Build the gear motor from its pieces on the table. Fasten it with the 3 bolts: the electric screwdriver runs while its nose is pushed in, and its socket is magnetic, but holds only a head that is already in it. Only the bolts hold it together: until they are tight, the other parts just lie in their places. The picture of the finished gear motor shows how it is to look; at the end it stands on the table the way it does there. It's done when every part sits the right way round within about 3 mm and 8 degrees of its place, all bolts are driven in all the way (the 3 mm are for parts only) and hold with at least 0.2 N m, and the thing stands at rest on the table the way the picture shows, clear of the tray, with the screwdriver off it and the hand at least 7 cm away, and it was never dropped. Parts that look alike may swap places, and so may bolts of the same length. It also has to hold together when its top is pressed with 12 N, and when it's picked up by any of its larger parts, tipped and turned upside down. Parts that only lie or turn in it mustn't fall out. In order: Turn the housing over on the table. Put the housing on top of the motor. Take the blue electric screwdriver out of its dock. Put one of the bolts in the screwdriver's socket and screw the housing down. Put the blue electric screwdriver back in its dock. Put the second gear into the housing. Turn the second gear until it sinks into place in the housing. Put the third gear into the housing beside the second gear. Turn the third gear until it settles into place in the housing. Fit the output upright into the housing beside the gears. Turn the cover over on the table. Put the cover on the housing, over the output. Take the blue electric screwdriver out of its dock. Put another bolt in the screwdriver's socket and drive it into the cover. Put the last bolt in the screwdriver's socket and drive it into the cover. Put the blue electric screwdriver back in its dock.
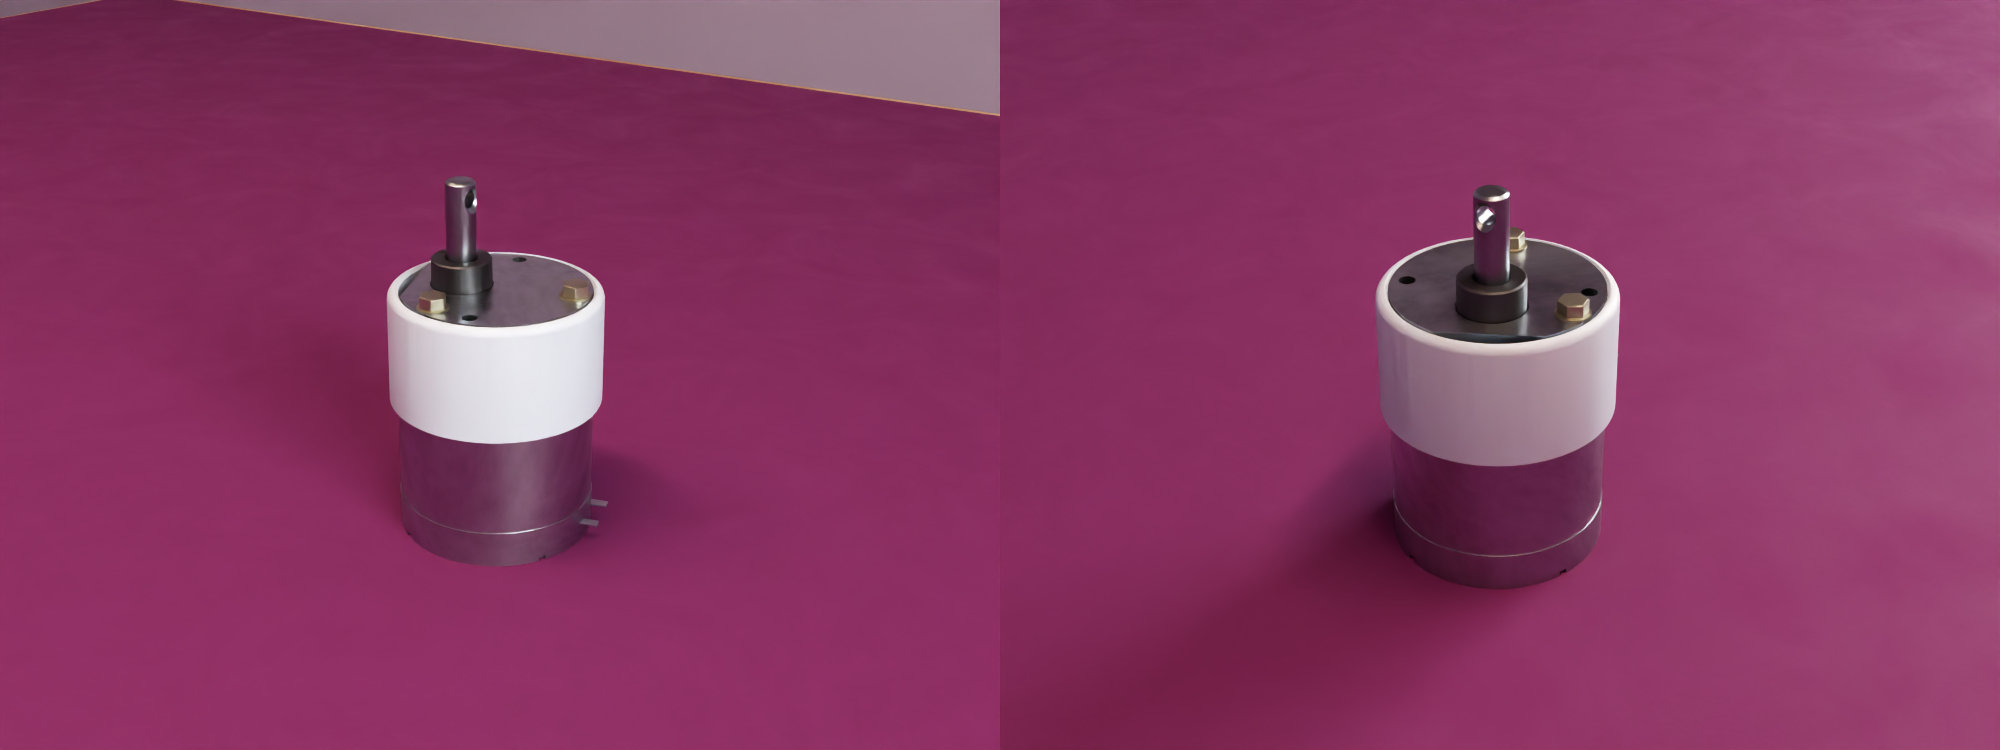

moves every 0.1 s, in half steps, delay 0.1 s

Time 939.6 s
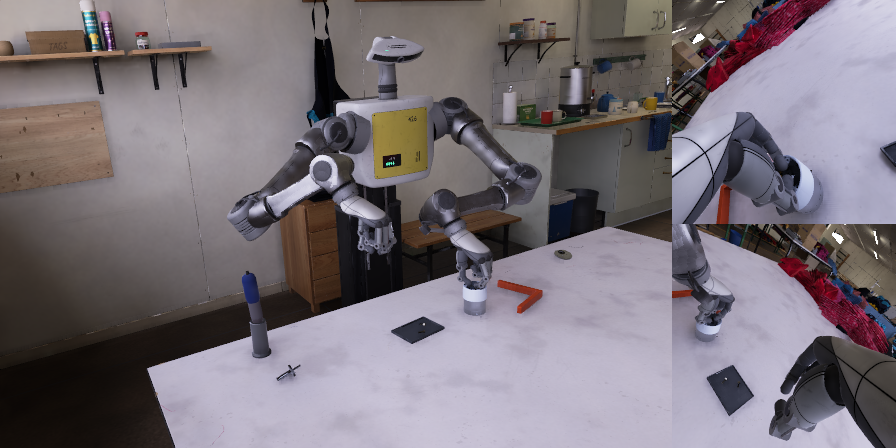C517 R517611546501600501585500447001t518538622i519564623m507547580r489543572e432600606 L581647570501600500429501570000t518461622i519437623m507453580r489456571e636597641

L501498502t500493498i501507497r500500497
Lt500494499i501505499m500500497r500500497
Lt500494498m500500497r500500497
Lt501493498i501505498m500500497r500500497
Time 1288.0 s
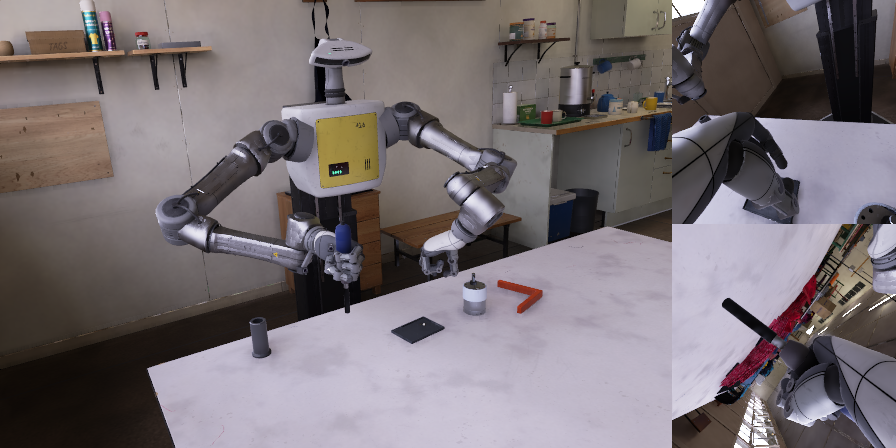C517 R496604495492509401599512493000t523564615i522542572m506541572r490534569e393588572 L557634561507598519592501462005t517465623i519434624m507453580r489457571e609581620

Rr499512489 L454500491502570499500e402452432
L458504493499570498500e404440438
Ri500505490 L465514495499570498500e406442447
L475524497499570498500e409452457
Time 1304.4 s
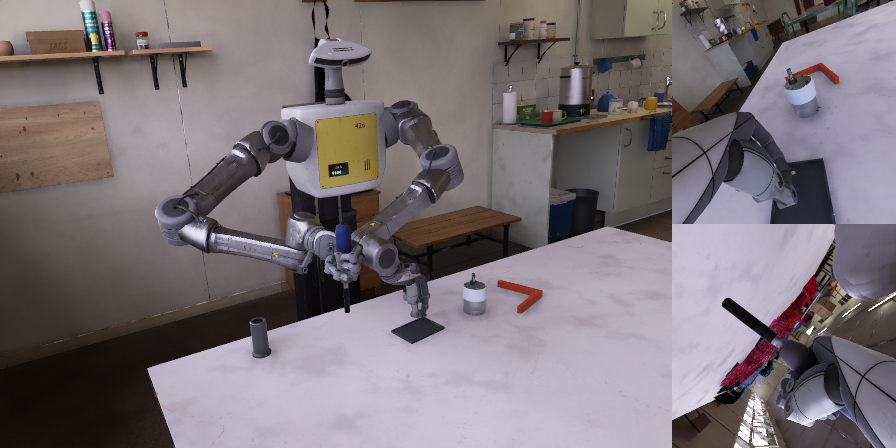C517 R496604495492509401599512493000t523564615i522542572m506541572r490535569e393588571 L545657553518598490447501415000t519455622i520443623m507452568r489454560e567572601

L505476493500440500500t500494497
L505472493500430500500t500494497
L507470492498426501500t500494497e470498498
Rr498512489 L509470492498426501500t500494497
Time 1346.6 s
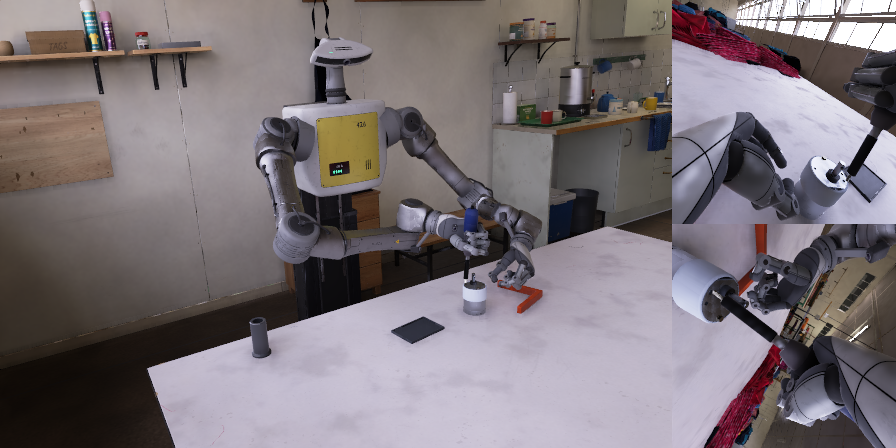C517 R584618552524522405596508526000t523564615i522542571m506542571r490535569e467602561 L600649577423557471466501594006t517465622i518433623m507453580r489456571e617624702

hold
Rr499512489
R496498501502500499500
R496500501i501505490
R496502501
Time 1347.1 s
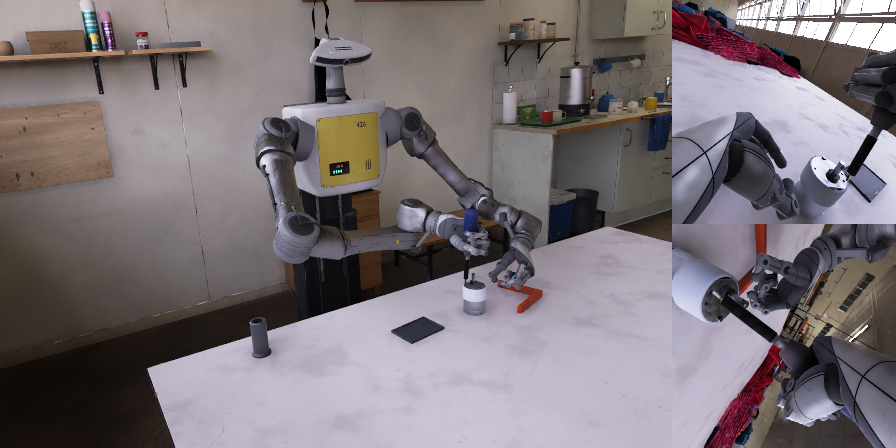C517 R584618552524522405596508526000t523564615i522542571m506542571r490534568e467602561 L600649577423557471466501594006t517465622i518433623m507453580r489456571e617624702

R497500503500500500500m500507490
R498500501
R498500501
R497500500
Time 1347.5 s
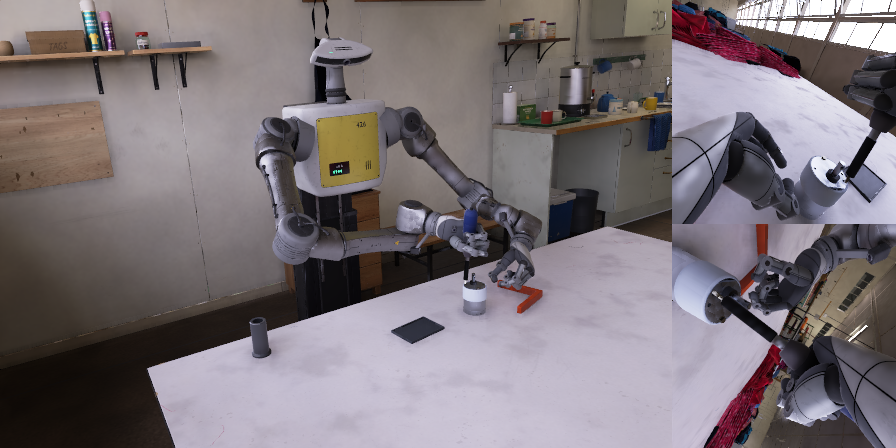C517 R583618552524521405596508526000t523564615i522542571m506542571r490534568e467603561 L600649577423557471466501594006t517465622i518433623m507453580r489456571e617624702

R496500498
hold
R499500498i500505490
Rr499512490
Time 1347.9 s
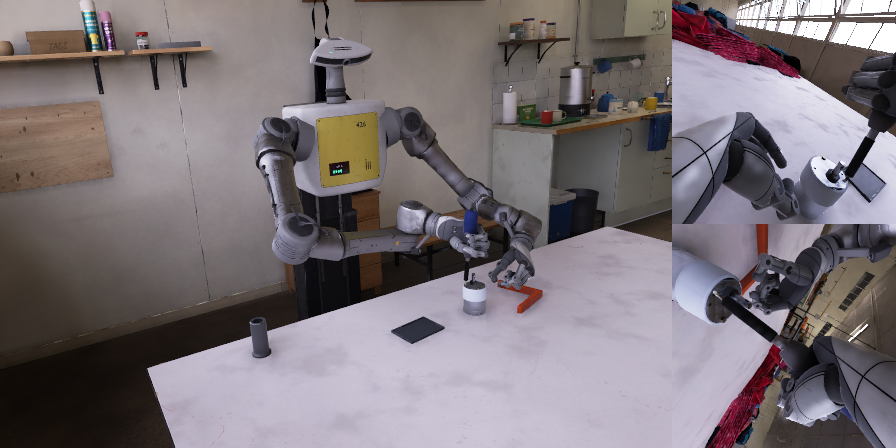C517 R583619551524522405596508526000t523564615i522542571m506542571r490534568e467603561 L600649577423557471466501594006t517465622i518433623m507453580r489456571e617624702

hold
R497498500
hold
R497498500
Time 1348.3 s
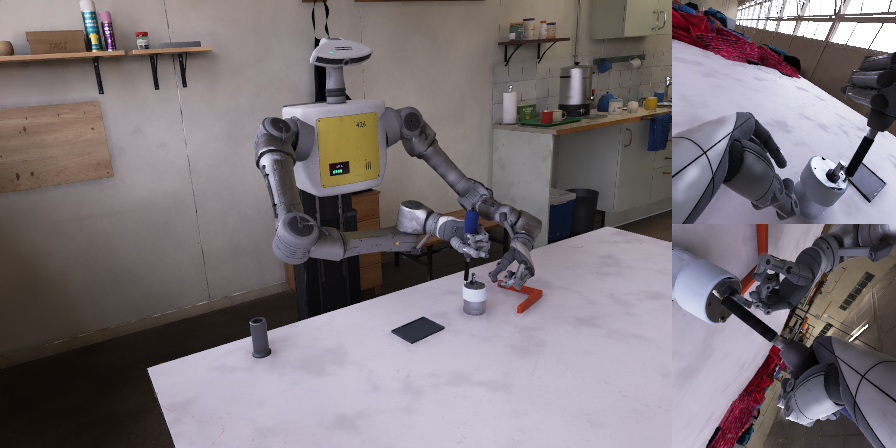C517 R584619551524522406596508526000t523564615i522542571m506542571r490535569e467603561 L600649577423557471466501594006t517465622i518433623m507453580r489456571e617624702

R497498500
hold
R497496500
R497496503497500500500
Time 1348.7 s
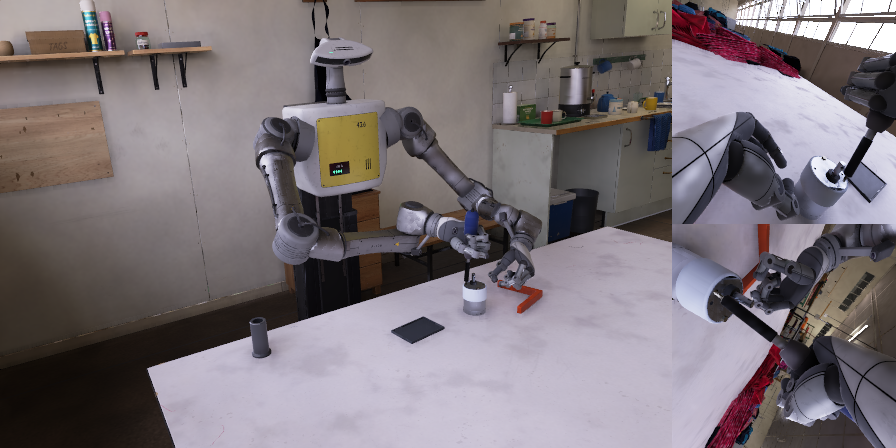C517 R584619551524522405596508526000t523564615i522542571m506542571r490535569e467603561 L600649577423557471466501594006t517465622i518433623m507453580r489456571e617624702

R497494505494500499500
R495494509493500498500e503498500
R495494509492500496500
R493494511490500498500
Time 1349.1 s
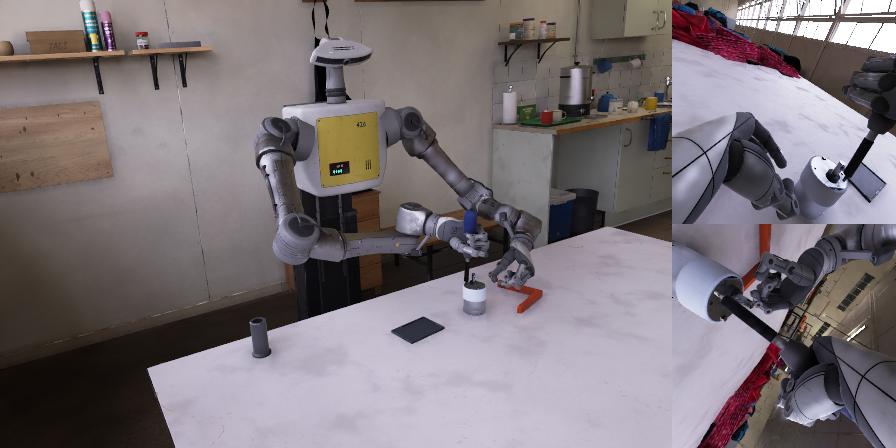C517 R583618552524517405596508526000t523564615i522542571m506542571r490535569e467603561 L600649577423557471466501594006t517465622i518433623m507453580r489456571e617624702

R494492512492500499500r498512489
R494492512493500498500
R494494512493498498500
R494494512493498498500
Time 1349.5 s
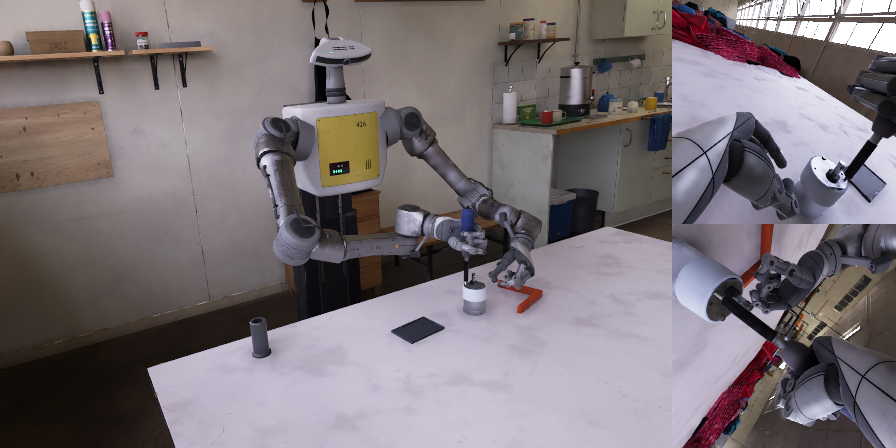C517 R583617554524511404596507525000t523564615i522542571m506542571r490535569e467604562 L600649577423557471466501594006t517465622i518433623m507453580r489456571e617624702

R494496512493500498500
R495496509494500499500
R497498505
R497498503
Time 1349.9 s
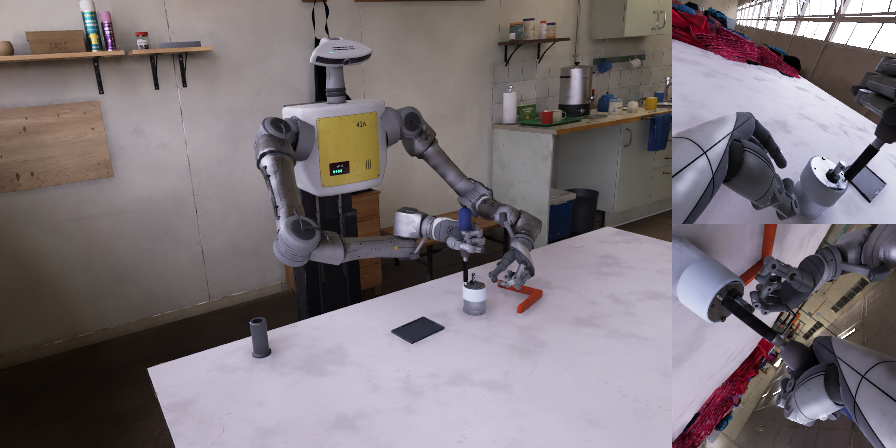C517 R582617556525506403596508525000t523564615i522542571m506542571r490535569e467605563 L600649577423557471466501594006t517465622i518433623m507453580r489456571e617624702

R498500501r499512489
R497502500
hold
R497500500
